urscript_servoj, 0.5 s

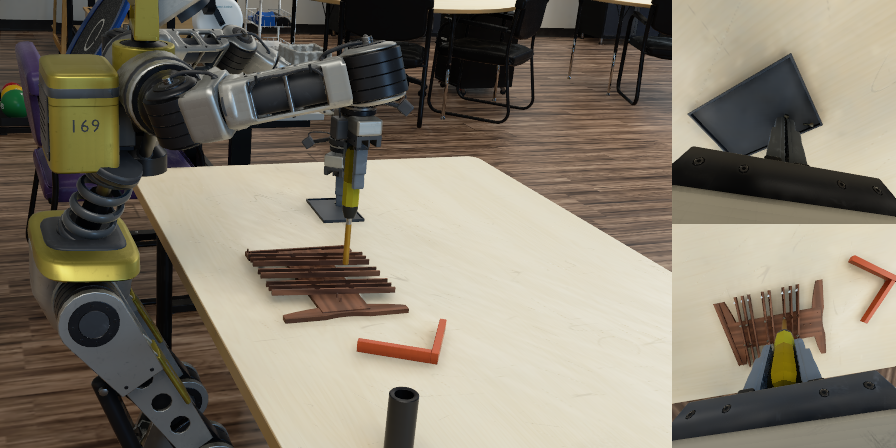R joints 111 34 -105 111 -76 81 74, 394 -106 976, 1 -1 -100, 0 -100 1, 31. L joints 89 35 -125 55 -68 59 148, 560 328 775, 2 -2 -100, 72 70 0, 2. Torso joints 380. Base. Camera -263 -1587 1481, 37 86 -34, 93 -37 7
servoj([1.9451, 0.5941, -1.8307, 1.9411, -1.3192, 1.4189, 1.2896]) # right
rq_move(184) # right
servoj([1.5479, 0.6090, -2.1735, 0.9534, -1.1787, 1.0381, 2.5884]) # left
rq_move(251) # left
set_torso([0.380])
set_base([0.000, 0.000, 0.0000])

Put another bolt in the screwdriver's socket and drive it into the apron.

servoj([1.7985, 0.6149, -1.7478, 1.8902, -1.3240, 1.1696, 1.2301]) # right
rq_move(207) # right
servoj([1.6033, 0.6418, -2.1880, 1.0543, -1.1824, 1.0422, 2.5459]) # left
rq_move(255) # left
set_torso([0.384])
